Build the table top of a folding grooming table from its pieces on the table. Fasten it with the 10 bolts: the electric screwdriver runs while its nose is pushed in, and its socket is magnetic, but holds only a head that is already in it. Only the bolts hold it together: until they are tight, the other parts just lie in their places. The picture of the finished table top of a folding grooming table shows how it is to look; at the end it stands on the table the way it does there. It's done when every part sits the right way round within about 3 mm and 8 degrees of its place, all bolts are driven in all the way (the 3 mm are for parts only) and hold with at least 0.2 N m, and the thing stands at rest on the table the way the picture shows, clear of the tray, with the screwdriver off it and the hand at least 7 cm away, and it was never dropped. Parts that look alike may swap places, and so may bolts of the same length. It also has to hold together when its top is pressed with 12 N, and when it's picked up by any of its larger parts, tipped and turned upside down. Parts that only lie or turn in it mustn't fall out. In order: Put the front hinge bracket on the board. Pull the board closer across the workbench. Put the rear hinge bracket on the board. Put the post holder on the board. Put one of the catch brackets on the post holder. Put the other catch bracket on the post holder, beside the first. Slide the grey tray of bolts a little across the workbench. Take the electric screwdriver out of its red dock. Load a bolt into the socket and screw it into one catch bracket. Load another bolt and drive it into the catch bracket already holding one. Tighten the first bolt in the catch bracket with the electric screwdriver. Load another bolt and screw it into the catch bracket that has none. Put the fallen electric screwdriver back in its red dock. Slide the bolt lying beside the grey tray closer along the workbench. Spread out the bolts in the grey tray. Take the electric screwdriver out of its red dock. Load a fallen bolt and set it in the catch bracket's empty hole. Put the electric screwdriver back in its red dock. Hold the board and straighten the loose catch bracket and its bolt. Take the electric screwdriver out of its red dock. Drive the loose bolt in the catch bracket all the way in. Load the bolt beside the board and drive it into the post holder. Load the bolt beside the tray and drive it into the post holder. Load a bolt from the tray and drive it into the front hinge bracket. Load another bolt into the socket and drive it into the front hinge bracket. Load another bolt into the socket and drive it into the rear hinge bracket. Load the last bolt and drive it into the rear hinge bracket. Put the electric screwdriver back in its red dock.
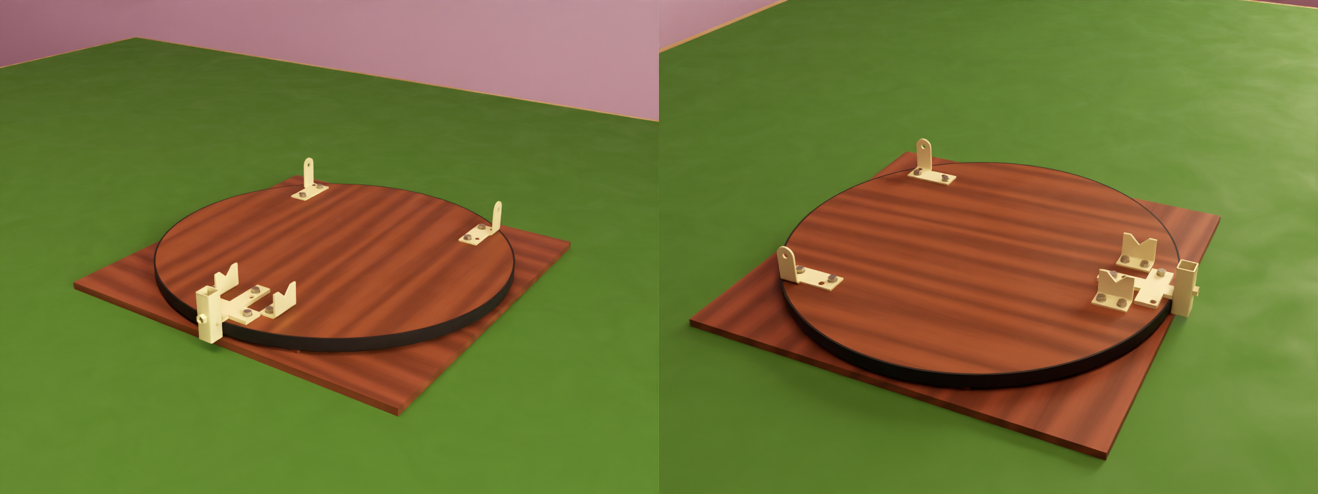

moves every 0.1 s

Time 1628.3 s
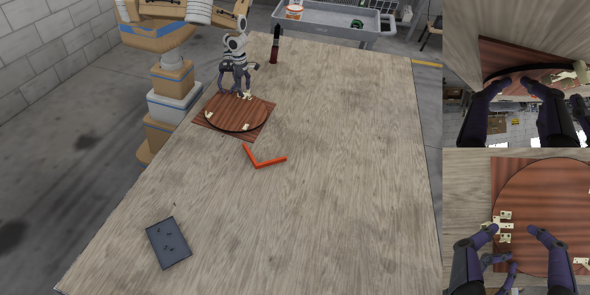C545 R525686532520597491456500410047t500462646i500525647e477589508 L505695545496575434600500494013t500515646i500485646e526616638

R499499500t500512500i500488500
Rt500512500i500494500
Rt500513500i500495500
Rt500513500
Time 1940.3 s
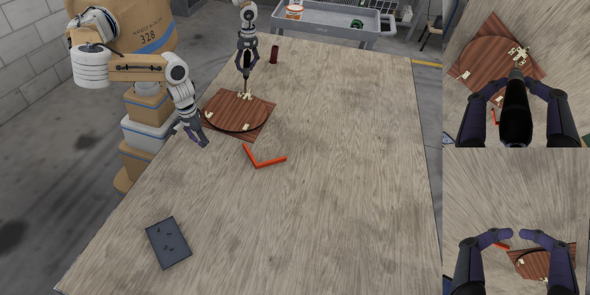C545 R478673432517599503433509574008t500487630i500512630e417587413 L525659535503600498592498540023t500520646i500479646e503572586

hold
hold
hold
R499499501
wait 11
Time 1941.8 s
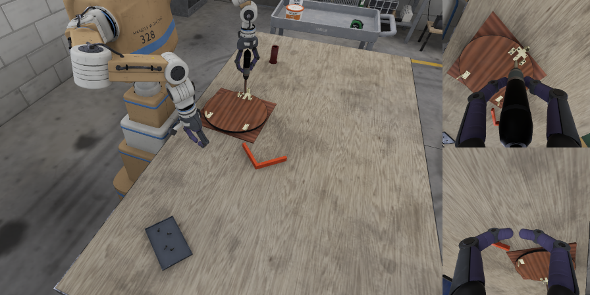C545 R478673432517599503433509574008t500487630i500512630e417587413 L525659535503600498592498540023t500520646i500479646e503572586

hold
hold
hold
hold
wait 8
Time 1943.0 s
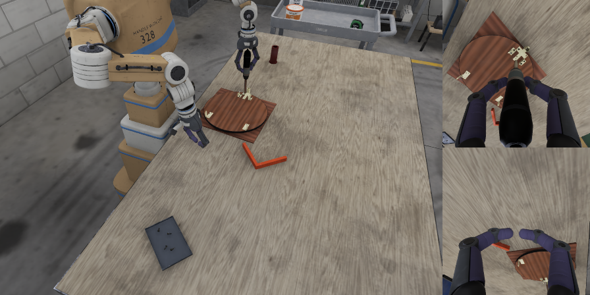C545 R478673432517599503433509574008t500487630i500512630e417587413 L525659535503600498592498540023t500520646i500479646e503572586

hold
hold
hold
hold
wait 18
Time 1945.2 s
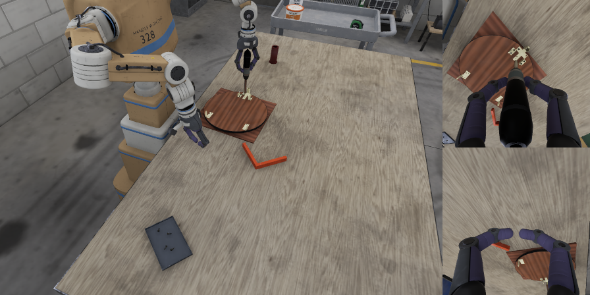C545 R478673432517599503433509574008t500487630i500512630e417587413 L525659535503600498592498540023t500520646i500479646e503572586

hold
hold
hold
hold
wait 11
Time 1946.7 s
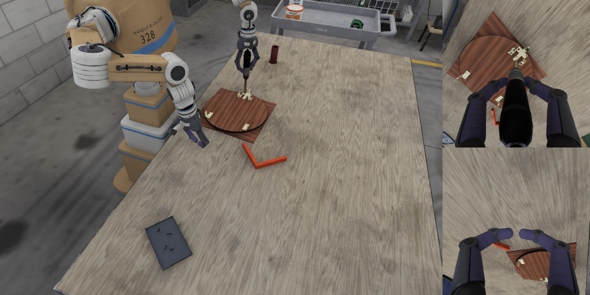C545 R478673432517599503433509574008t500487630i500512630e417587413 L525659535503600498592498540023t500520646i500479646e503572586

hold
hold
hold
hold
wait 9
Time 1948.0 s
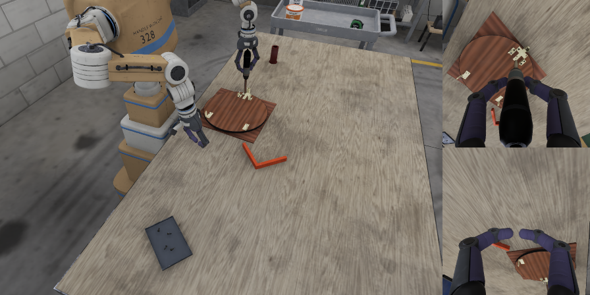C545 R478673432517599503433509574008t500487630i500512630e417587413 L525659535503600498592498540023t500520646i500479646e503572586

hold
hold
hold
hold
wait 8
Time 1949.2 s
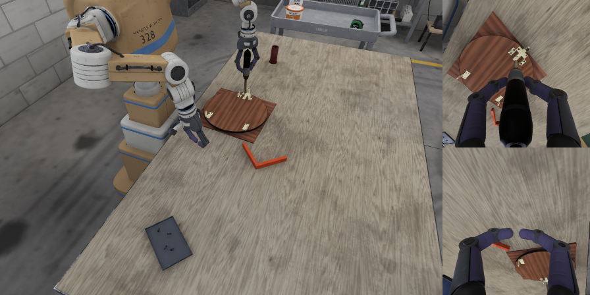C545 R478673432517599503433509574008t500487630i500512630e417587413 L525659535503600498592498540023t500520646i500479646e503572586

hold
hold
hold
hold
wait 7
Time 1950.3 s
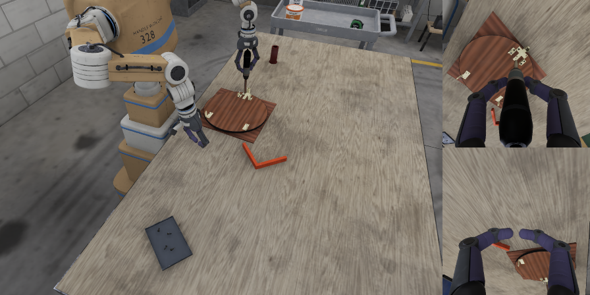C545 R478673432517599503433509574008t500487630i500512630e417587413 L525659535503600498592498540023t500520646i500479646e503572586

hold
hold
hold
hold
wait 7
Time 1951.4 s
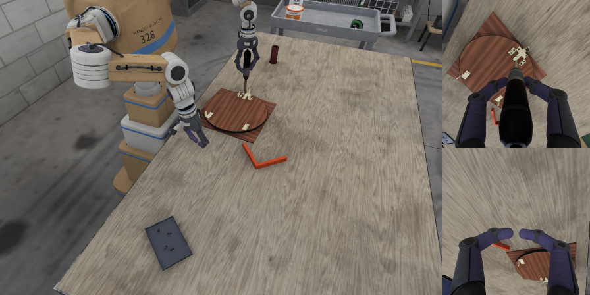C545 R478673432517599503433509574008t500487630i500512630e417587413 L525659535503600498592498540023t500520646i500479646e503572586

hold
hold
hold
hold
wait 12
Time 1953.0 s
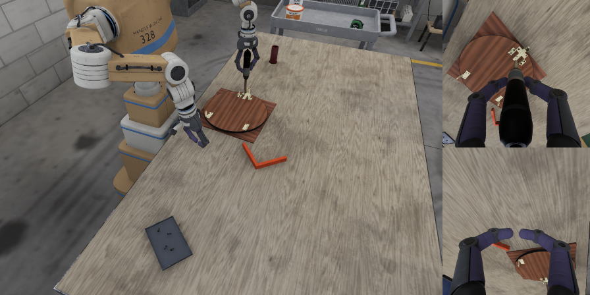C545 R478673432517599503433509574008t500487630i500512630e417587413 L525659535503600498592498540023t500520646i500479646e503572586

hold
hold
hold
hold
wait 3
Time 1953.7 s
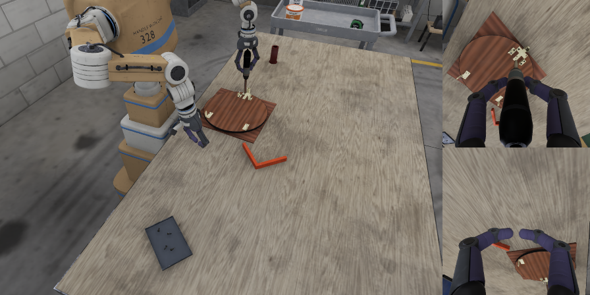C545 R478673432517599503433509574008t500487630i500512630e417587413 L525659535503600498592498540023t500520646i500479646e503572586

L499500502
L498507503
L498511504
L499507503
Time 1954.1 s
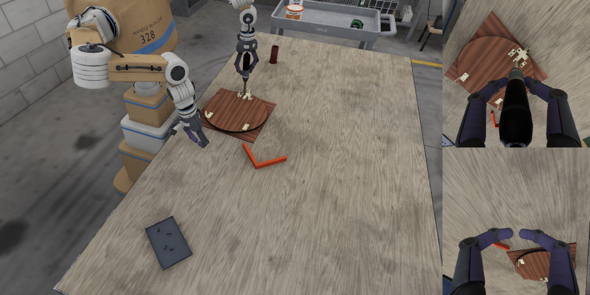C545 R478673432517599503433509574008t500487630i500512630e417587413 L525662536503600498592498539023t500520646i500479646e504574586

L500503502
L500501502
L499501502
hold
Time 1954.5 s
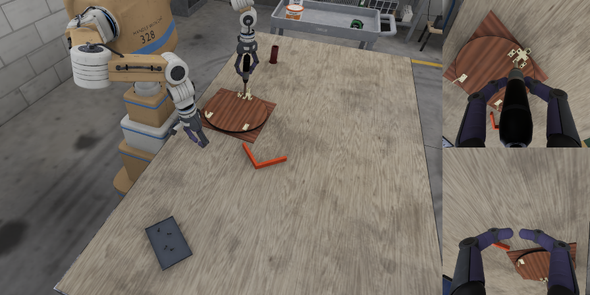C545 R478673432517599503433509574008t500487630i500512630e417587413 L525664536503600498592498539023t500520646i500479646e505575586

hold
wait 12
L499499501
L499501501
L499502501
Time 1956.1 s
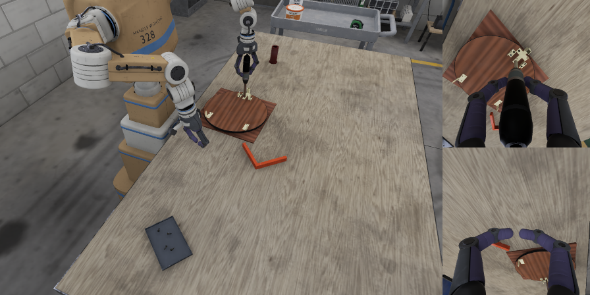C545 R478673432517599503433509574008t500487630i500512630e417587413 L525665536503600498592498540023t500520646i500479646e505575586

L499502501
L498503502
L498504502
L499503502
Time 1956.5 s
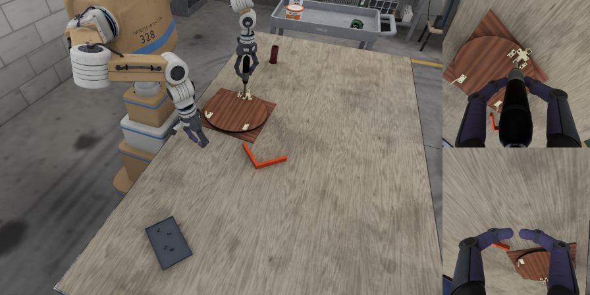C545 R478673432517599503433509574008t500487630i500512630e417587413 L525665535503600498592498540023t500520646i500480646e505576586

L499503502
hold
L499503502
L499504502
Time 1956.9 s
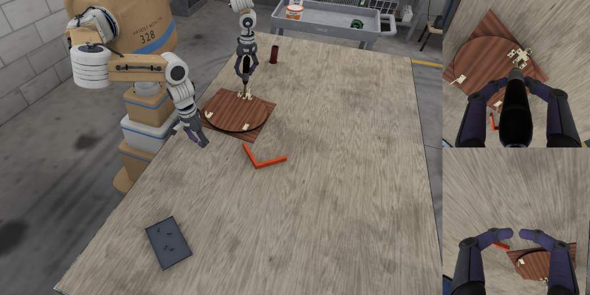C545 R478673432517599503433509574008t500487630i500512630e417587413 L525666536503600498592498540023t500520646i500479646e505576586

hold
L499504503
hold
L499504502
